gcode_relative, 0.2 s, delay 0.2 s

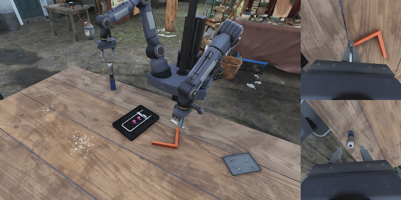R 339 -405 1008, 0 0 -100, 86 -51 0, 58. L 491 182 833, -1 0 -100, 96 -28 -1, 7. Base. Camera 1104 316 1474, -69 -36 -63, -48 88 2

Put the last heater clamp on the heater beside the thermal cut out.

T1 G91 G1 X0.0 Y-0.4 Z-0.2
T2 G91 G1 X18.5 Y-43.5 Z3.3 A0.1 B0.2 C0.4 S0.0
